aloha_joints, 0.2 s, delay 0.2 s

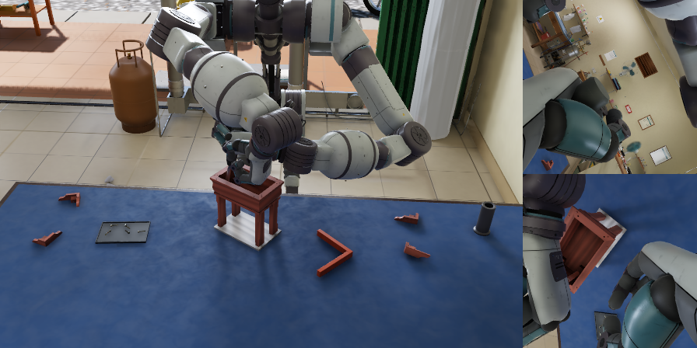R joints 132 5 -118 56 117 -115 -17, 733 -61 1088, -55 -79 -28, 1 33 -94, 2, tips 24 42 133, 27 75 135, 9 54 93. L joints 68 34 -51 110 142 -36 18, 567 -116 1117, -65 -73 22, -75 66 -4, 0, tips 48 -77 128, 30 -52 80, 8 -50 80. Torso joints 436. Base. Camera 1868 103 1803, -83 -6 -55, -7 100 0
[1.187, 0.601, -0.894, 1.916, 2.479, -0.637, 0.307, 0.00, 0.048, -0.077, 0.128, 0.030, -0.052, 0.080, 0.008, -0.050, 0.080, 2.295, 0.082, -2.052, 0.979, 2.043, -2.010, -0.292, 0.02, 0.024, 0.042, 0.133, 0.027, 0.075, 0.135, 0.009, 0.054, 0.093, 0.436, 0.000, 0.000, 0.000]

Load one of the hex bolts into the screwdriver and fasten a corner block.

[1.191, 0.603, -0.897, 1.917, 2.475, -0.636, 0.309, 0.00, 0.046, -0.079, 0.126, 0.031, -0.058, 0.071, 0.008, -0.055, 0.074, 2.296, 0.082, -2.052, 0.981, 2.043, -2.009, -0.291, 0.02, 0.025, 0.043, 0.133, 0.027, 0.074, 0.135, 0.009, 0.054, 0.092, 0.436, 0.000, 0.000, 0.000]
